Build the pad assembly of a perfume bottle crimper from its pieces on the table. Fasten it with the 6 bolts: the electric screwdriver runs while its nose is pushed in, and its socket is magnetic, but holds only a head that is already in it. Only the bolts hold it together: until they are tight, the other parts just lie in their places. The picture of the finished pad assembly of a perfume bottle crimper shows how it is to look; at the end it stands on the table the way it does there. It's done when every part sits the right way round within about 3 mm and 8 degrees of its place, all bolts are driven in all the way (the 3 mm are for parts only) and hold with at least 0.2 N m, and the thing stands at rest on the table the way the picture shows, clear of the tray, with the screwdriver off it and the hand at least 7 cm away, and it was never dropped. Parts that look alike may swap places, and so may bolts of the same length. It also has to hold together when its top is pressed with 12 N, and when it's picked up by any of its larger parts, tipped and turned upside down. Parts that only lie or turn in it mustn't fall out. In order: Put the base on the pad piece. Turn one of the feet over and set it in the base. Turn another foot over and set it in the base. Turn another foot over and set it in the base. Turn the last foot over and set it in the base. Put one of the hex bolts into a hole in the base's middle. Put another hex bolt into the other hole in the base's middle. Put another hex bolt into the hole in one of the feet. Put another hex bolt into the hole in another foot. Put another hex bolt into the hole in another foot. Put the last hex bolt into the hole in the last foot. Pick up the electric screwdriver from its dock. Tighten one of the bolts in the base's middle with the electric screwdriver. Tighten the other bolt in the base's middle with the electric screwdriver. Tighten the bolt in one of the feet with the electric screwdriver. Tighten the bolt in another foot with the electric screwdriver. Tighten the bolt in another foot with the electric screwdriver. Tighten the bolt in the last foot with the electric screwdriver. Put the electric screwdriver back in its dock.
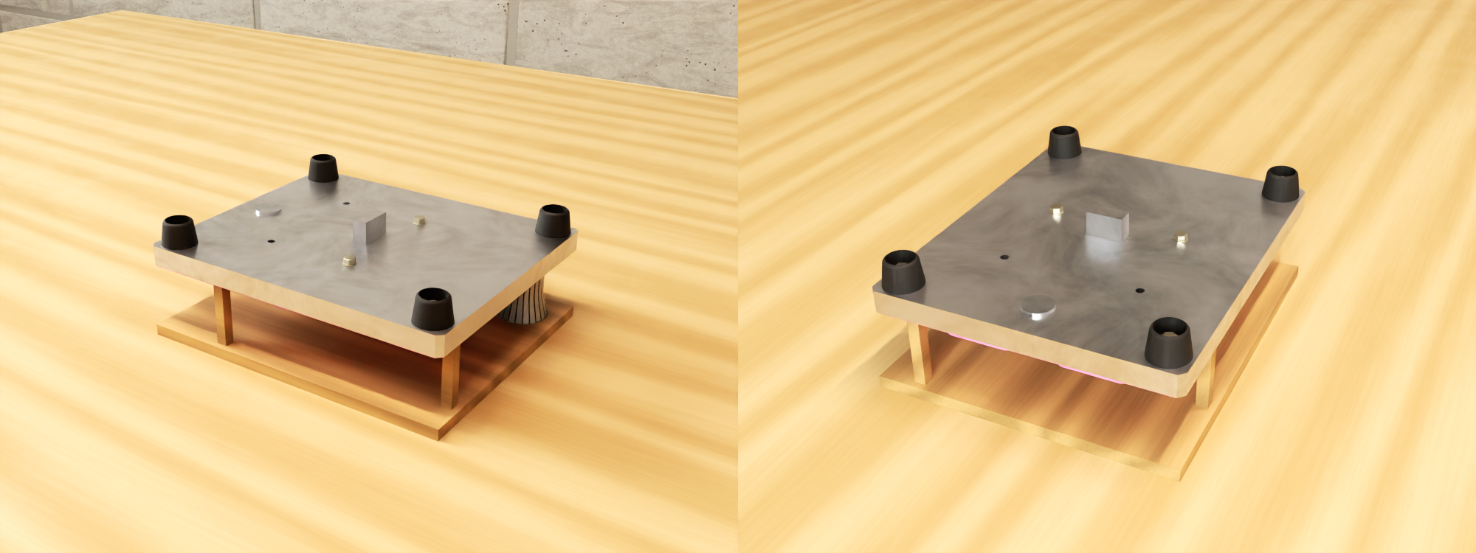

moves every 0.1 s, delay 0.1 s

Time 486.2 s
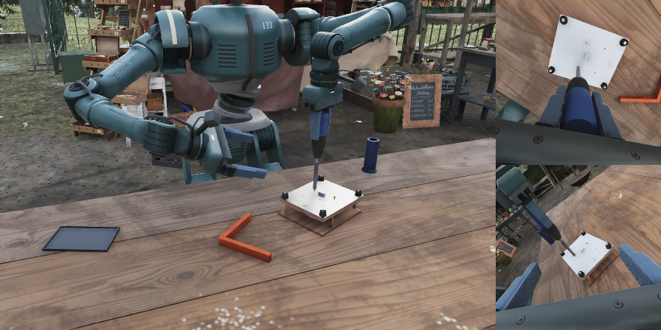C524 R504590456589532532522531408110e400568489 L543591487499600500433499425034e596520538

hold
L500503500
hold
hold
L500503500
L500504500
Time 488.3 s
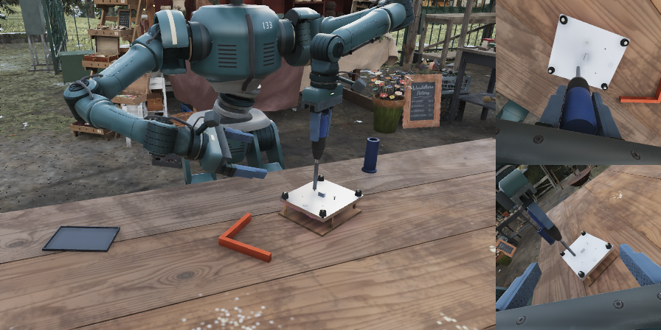C524 R504590456589532532522531408110e400568489 L543592487499600500433499425034e596520538

hold
hold
hold
hold
hold
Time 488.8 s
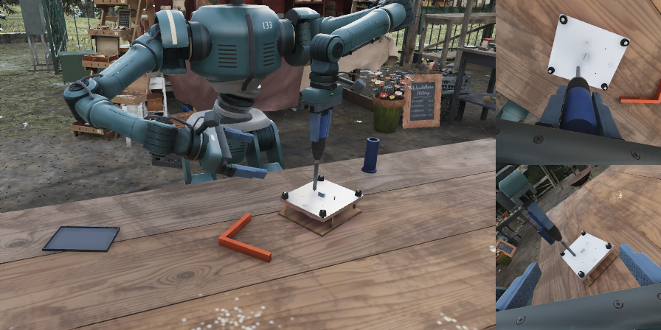C524 R504590456589532532522531408110e400568489 L543592487499600500433499425034e596520538

hold
hold
hold
L500504500
hold
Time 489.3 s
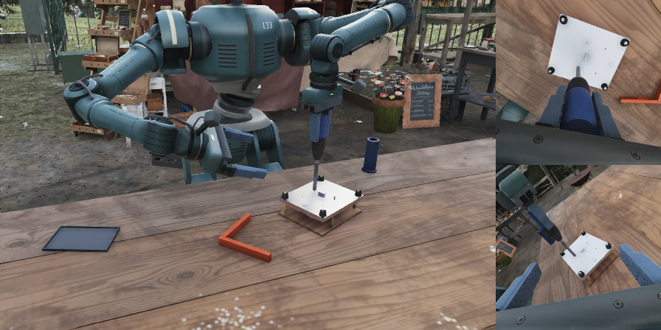C524 R504590456589532532522531408110e400568489 L543592487499600500433499425034e596520538

hold
hold
hold
hold
hold
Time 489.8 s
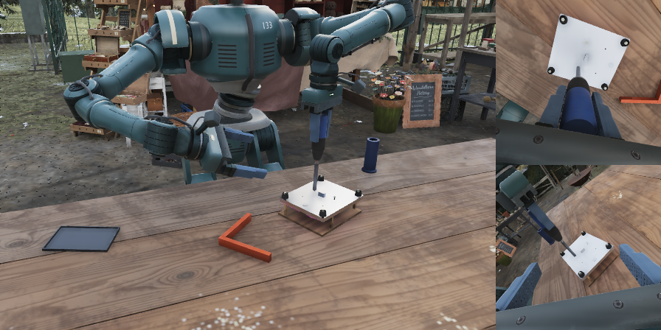C524 R504590456589532532522531408110e400568489 L543592487499600500433499425034e596520538

hold
L501504500
hold
hold
L500503500
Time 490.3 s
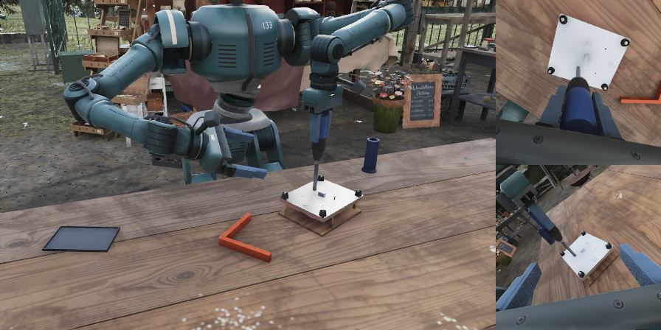C524 R504590456589532532522531408110e400568489 L543593487499600500433499425034e596520538

hold
hold
hold
L500504500
hold
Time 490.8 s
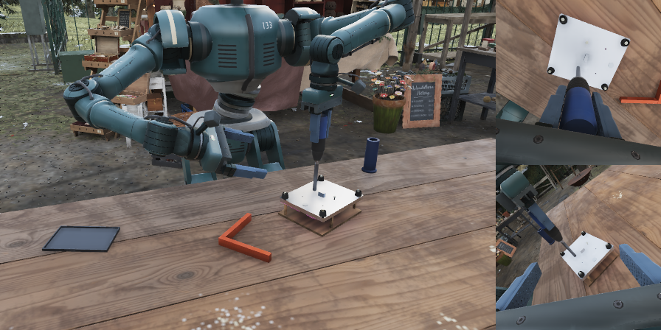C524 R504590456589532532522531408110e400568489 L543593487499600500433499425034e596520538

hold
hold
hold
hold
hold
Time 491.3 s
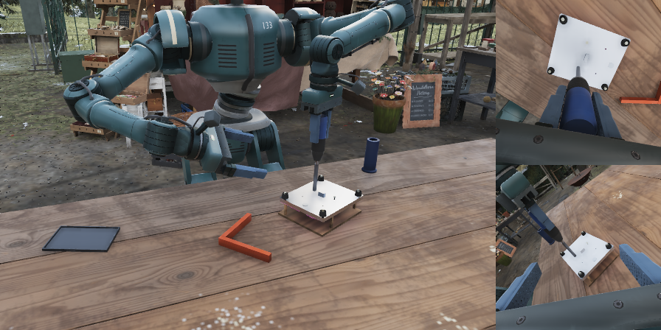C524 R504590456589532532522531408110e400568489 L543593487499600500433499425034e596521538

hold
hold
hold
L501503500
hold
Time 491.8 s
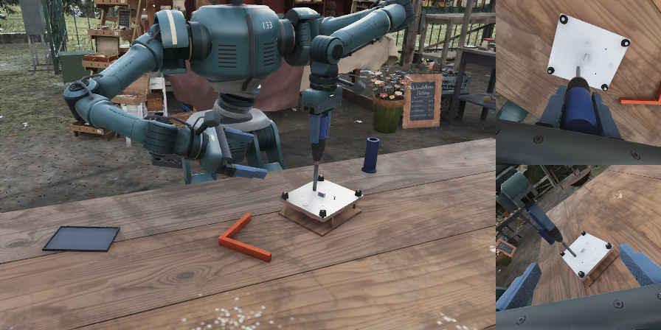C524 R504590456589532532522531408110e400568489 L543593487499600500434499425034e596521538

hold
hold
Le514587496
Re500500500
L504502500
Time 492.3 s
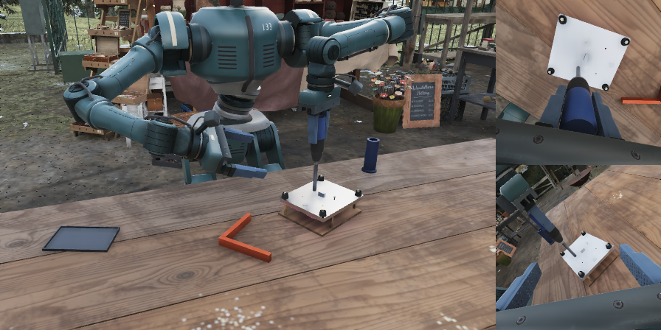C524 R504590456589532532522531408110e399569489 L542593488501600500433501426034e598538536

L504506500500498502500
L500505500500497500500
L500501500500497499500
L501499500
L501498500500499500500
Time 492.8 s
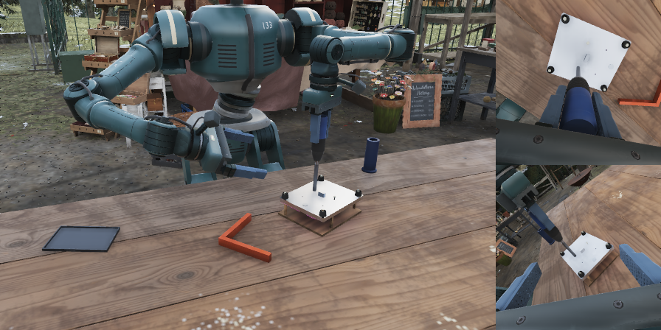C524 R504590456589532532522531408110e400568489 L543593488499600500437499423034e600541537

L500496500
L500494500
L500492500
hold
hold
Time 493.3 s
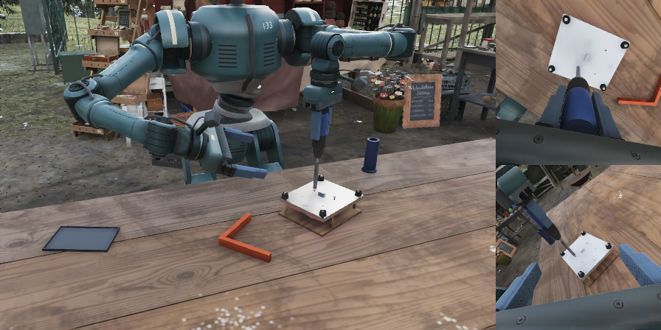C524 R504590456589532532522531408110e400568489 L543591488499600500437499422034e600540537

hold
hold
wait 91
L500493500500502500500
L500484500500504500500
L506483494
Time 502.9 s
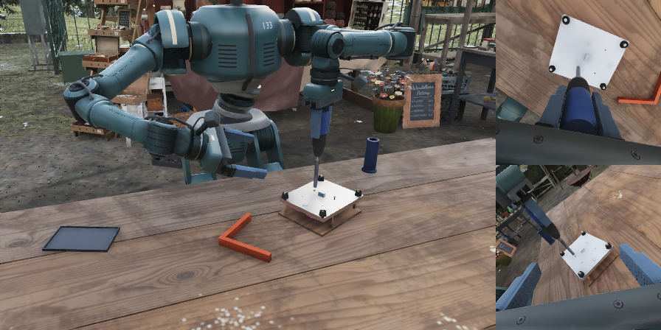C524 R504590456589532532522531408110e400568489 L543589487499600500436499423034e600539537

L514489485500502500500
L520495480
L521499479
L517501483499500499500
L512504488
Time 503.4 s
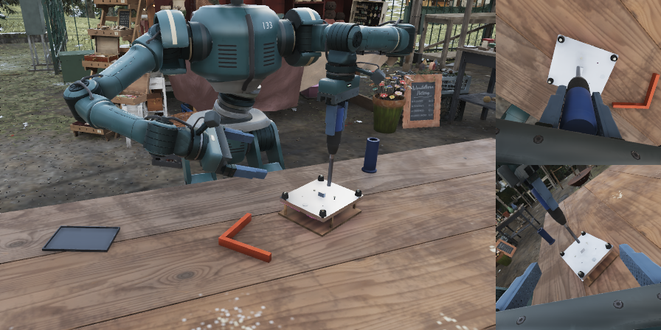C524 R504590456589532532522531408110e400568489 L552585479499600500434499425034e599538536

L506506493
L502507497
L501505500
L500503500
L500501500
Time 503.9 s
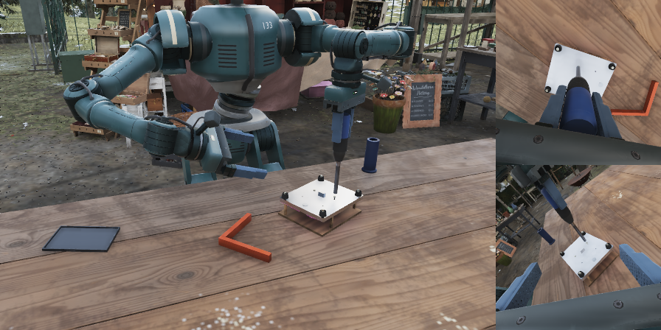C524 R504590456589532532522531408110e400568489 L554588476500600499434499425034e599539536

hold
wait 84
L499501500
L499502500
L499502500
L499501500
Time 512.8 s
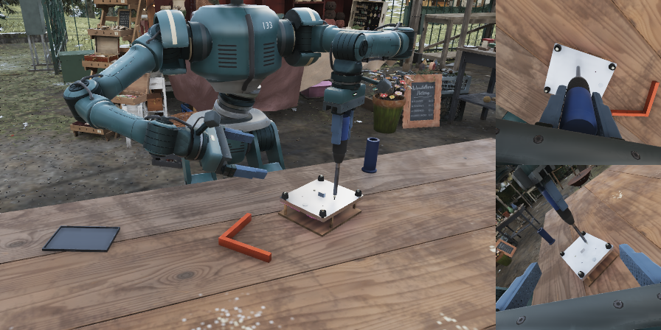C524 R504590456589532532522531408110e400568489 L554590476500600499434499425034e599540536

L500501500
L500502500
L500502500
L500503500
L500502500
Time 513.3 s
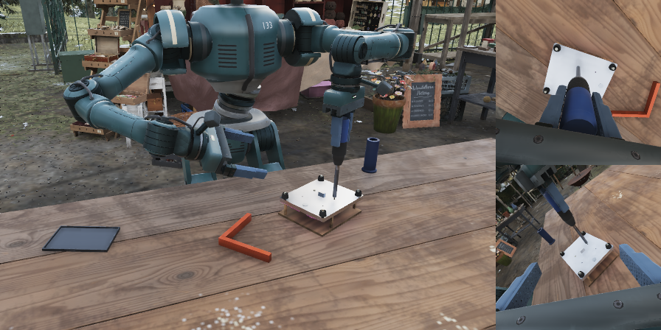C524 R504590456589532532522531408110e400568489 L554591476500600499434499425034e599540536

L500503500
hold
L500504500
hold
hold
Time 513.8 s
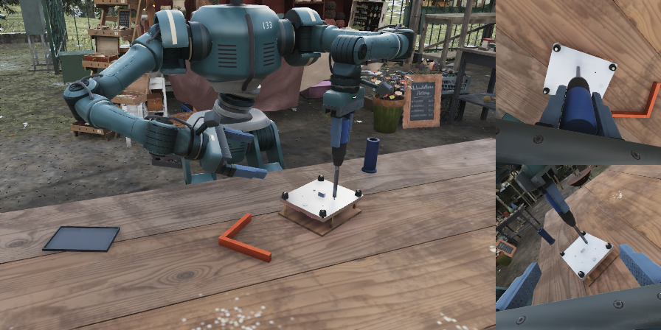C524 R504590456589532532522531408110e400568489 L553591476500600499434499425034e599540536

hold
hold
hold
L500504500
hold
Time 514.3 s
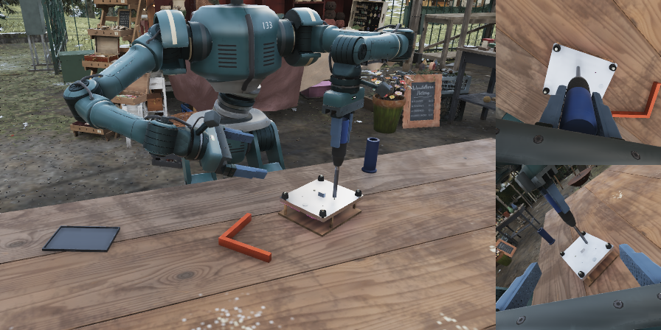C524 R504590456589532532522531408110e400568489 L553591476500600499434499425034e599541536

hold
hold
hold
hold
hold
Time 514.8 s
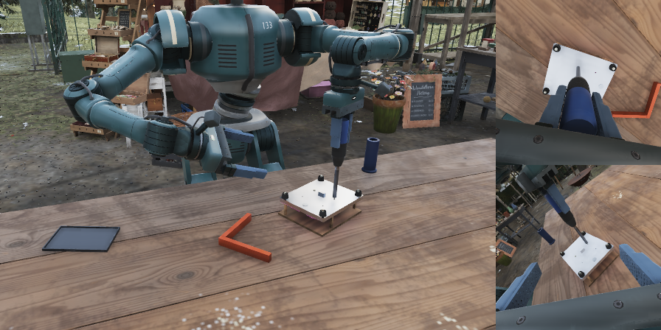C524 R504590456589532532522531408110e400568489 L553592476500600499434499425034e599541536

hold
L500504500
hold
hold
hold
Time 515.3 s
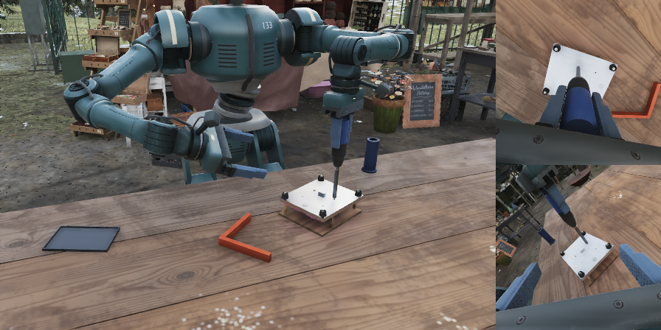C524 R504590456589532532522531408110e400568489 L553592476500600499434500425034e599541536

hold
hold
L500504500
hold
hold
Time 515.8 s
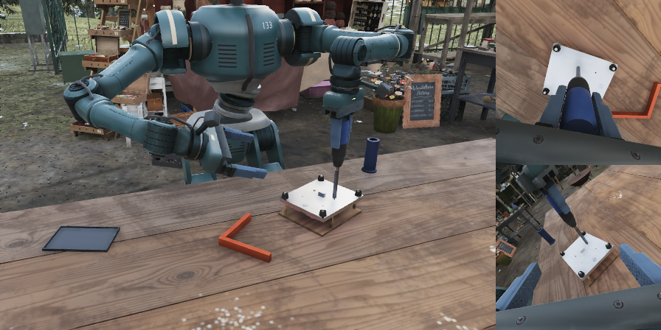C524 R504590456589532532522531408110e400568489 L553592476500600499434500425034e599541536

hold
hold
hold
hold
L500504500
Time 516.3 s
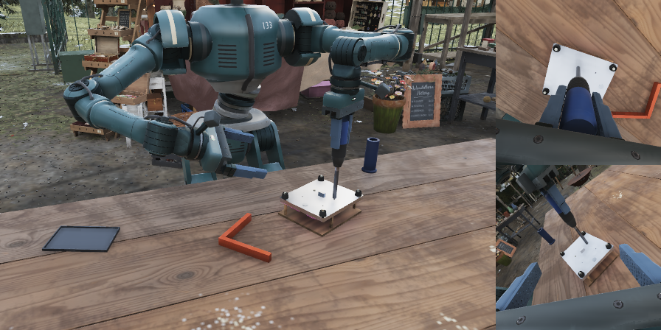C524 R504590456589532532522531408110e400568489 L553592476500600499434500425034e599541536

hold
hold
hold
hold
hold
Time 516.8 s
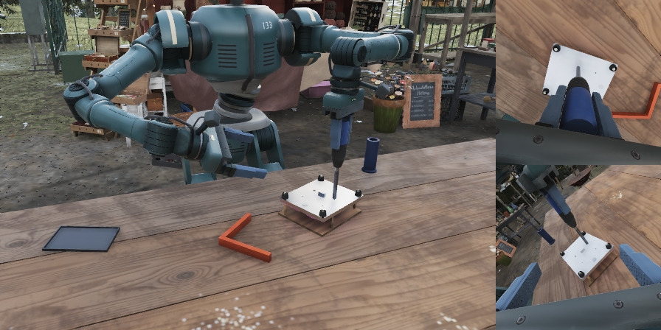C524 R504590456589532532522531408110e400568489 L553592476500600499434500425034e599541536

L500504500
hold
hold
hold
hold
